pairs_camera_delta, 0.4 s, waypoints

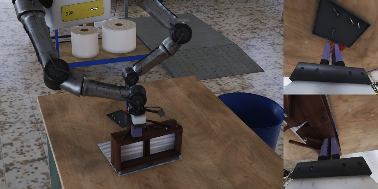R -22 160 1834, -3 88 47, 28 45 -85, 6. L -60 63 2274, -2 89 46, -76 -31 57, 10. Base. Camera 1174, 2 -89 -46

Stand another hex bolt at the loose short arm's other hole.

R: position x=+1 y=-2 z=-2 rotation rx=+0.0 ry=-0.1 rz=-0.1 grip=-6 | L: position x=+0 y=+0 z=+0 | base forward=+0 left=+0 turn_left=+0.0
